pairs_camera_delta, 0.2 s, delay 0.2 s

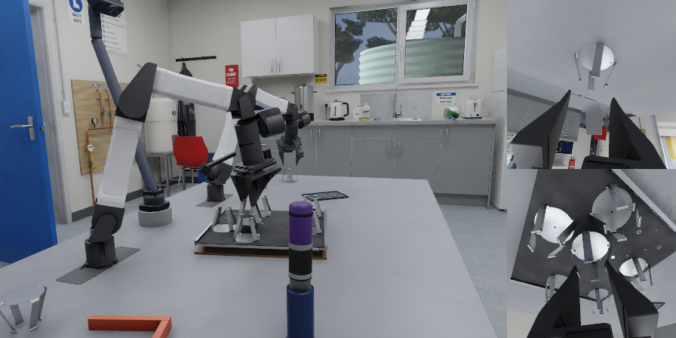R -16 81 967, 20 94 29, -57 -13 81, 43. L 164 -26 1699, -3 74 67, -100 4 -9, 60. Camera 344, -3 -99 -16

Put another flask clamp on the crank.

R: position x=+3 y=+0 z=+1 rotation rx=+0.2 ry=+0.1 rz=-0.5 grip=-10 | L: position x=+0 y=+0 z=+0 rotation rx=+0.0 ry=+0.0 rz=+0.0
